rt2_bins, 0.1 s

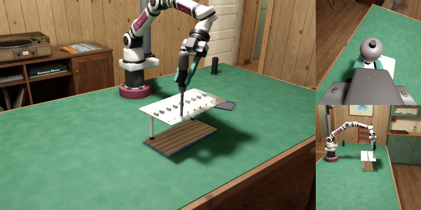R 565 -148 268, 22 -61 -76, -94 -35 0, 29. Camera 1231 -710 570, -75 52 -41, 57 82 0

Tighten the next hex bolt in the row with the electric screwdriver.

0 128 127 128 128 128 128 255
